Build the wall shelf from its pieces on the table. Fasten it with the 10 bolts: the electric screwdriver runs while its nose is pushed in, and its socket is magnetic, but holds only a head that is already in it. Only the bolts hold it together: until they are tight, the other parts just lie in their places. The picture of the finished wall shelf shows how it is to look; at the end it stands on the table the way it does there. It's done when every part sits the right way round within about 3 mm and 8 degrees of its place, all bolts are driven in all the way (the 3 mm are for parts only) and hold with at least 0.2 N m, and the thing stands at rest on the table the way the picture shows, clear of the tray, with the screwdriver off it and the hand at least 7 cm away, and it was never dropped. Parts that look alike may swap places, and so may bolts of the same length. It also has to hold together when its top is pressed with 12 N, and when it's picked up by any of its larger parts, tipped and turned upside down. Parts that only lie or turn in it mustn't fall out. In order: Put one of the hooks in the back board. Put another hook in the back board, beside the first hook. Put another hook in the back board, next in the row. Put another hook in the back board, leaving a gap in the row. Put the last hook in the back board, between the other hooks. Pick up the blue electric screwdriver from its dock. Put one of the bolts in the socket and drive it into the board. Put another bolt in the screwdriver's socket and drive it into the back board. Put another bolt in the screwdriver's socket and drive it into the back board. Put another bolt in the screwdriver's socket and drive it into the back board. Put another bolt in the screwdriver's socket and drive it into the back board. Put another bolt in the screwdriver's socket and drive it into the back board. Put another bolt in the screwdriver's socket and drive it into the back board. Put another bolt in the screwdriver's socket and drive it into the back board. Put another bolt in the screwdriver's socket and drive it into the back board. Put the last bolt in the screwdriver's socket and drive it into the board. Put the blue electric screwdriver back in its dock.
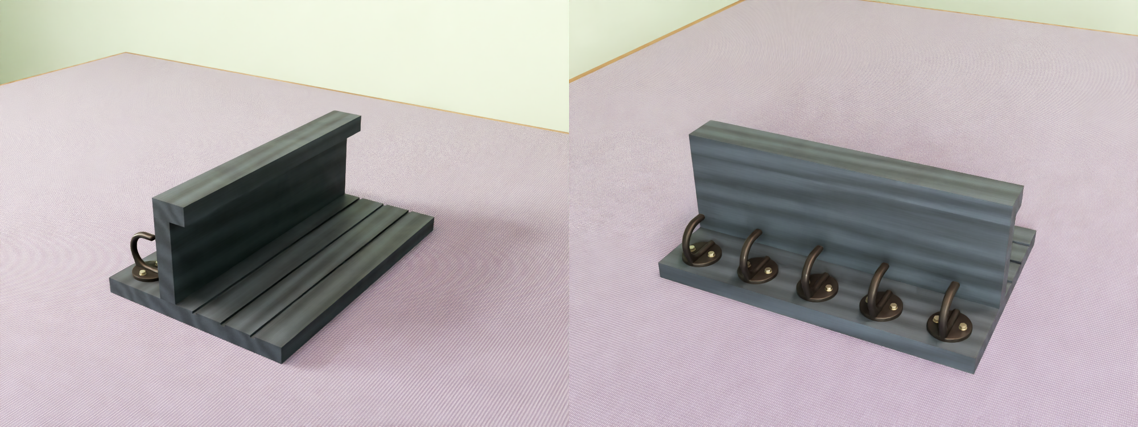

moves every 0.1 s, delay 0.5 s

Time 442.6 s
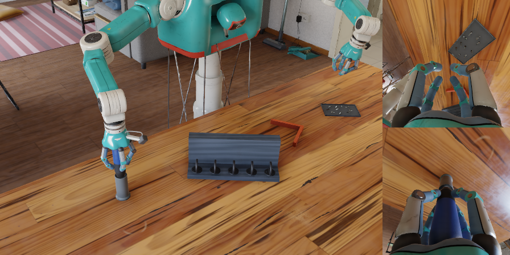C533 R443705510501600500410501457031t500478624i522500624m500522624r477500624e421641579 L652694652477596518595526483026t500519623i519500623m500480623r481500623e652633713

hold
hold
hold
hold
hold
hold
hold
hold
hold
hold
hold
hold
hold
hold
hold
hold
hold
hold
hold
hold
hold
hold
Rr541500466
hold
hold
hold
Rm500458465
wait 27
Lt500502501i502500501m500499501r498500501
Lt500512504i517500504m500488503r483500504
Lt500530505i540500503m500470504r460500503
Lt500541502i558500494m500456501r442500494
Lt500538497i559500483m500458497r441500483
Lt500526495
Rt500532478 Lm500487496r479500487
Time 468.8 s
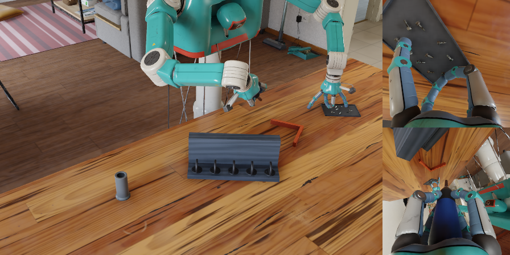C533 R547667554535562570489429569028t500480623i520500623m500521623r479500622e473648561 L643734646499600499508499400000t500506611i582500618m500495611r418500619e646651713

Ri458498463m502458466r541498465
Ri458498463m502458466r541498465
Ri458498463m502458466r541498465
Ri458498463m502458466r541498465 Lr499500500
Ri458498463m502458466r541498465
Ri458498463m502458466r541498465
Ri458498463m502458466r541498465
Ri458498463m502458466r541498465
Ri458498463m502458466r541498465
Ri458498463m502458466r541498465 Lr500500499
Ri458498463m502458466r541498465
Ri458498463m502458466r541498465
Ri458498463m502458466r541498465 Lr499500500
Ri458498463m502458466r541498465
Ri458498463m502458466r541498465
Ri458498463m502458466r541498465
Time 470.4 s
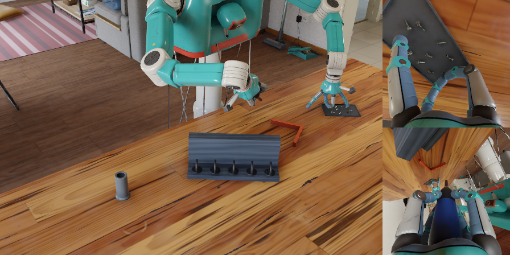C533 R547667554535562570489429569028t500480623i520500623m500521623r479500622e473648561 L643734646499600499508499400000t500506611i586500616m500495611r414500616e646651713

Ri458498463m502458466r541498465
Ri458498463m502458466r541498465
Ri458498463m502458466r541498465 Lr500500499
Ri458498463m502458466r541498465 Lt500499499
Ri458498463m502458466r541498465 Lr500500499
Ri458498463m502458466r541498465
Ri458498463m502458466r541498465
Ri458498463m502458466r541498465 Lr500500501
Ri458498463m502458466r541498465
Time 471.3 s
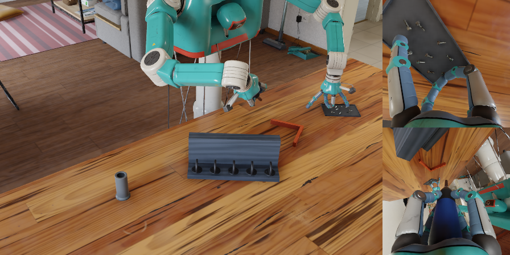C533 R547667554535562570489429569028t500480623i520500623m500521623r479500622e473648561 L643734646499600499508499400000t500506611i586500616m500495611r414500616e646651713

Ri458498463m502458466r541498465
Ri458498463m502458466r541498465
Ri458498463m502458466r541498465
Ri458498463m502458466r541498465
Ri458498463m502458466r541498465
Ri458498463m502458466r541498465
